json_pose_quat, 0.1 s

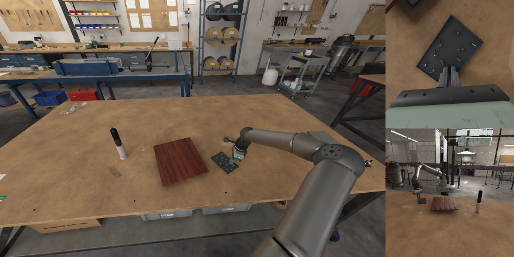R 576 -144 777, 6 20 -98, 95 -31 0, 6. Base. Camera 19 142 1456, 80 -7 -60, -9 -100 0
{"arm": {"position": [0.576, -0.144, 0.777], "rotation": [0.062, -0.805, -0.584, -0.085], "gripper": 0.006}, "base": [0.000, 0.000, 0.000]}

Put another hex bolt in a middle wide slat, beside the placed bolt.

{"arm": {"position": [0.576, -0.144, 0.781], "rotation": [0.062, -0.805, -0.584, -0.084], "gripper": 0.000}}
